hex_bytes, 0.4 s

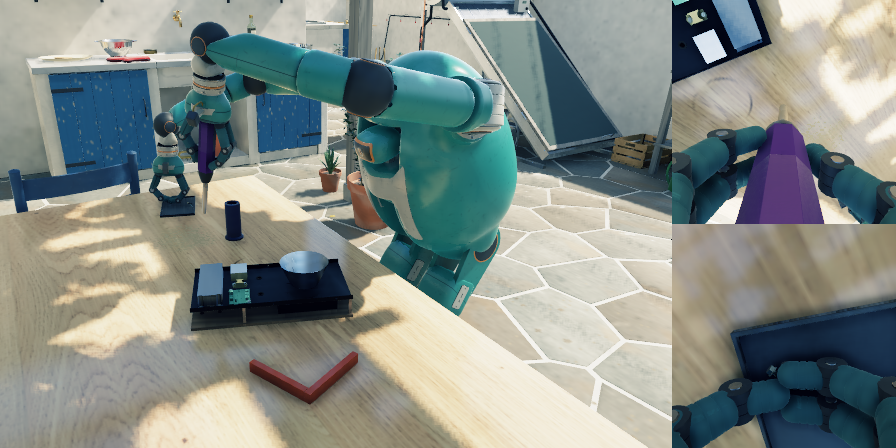R -492 586 1514, -4 100 -5, 100 5 7, 0, tips 0 -5 128, 12 5 130, -12 5 130. L -260 311 1054, -16 97 20, -96 -20 21, 23, tips 0 20 145, 12 -20 146, -12 -19 146. Base. Camera 590, 1 39 92, 100 -1 0

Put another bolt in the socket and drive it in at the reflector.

7F57FE793800800800FFF8008008008008008008007EC7FF800800800800800800F08800800800800800800800800800800800800
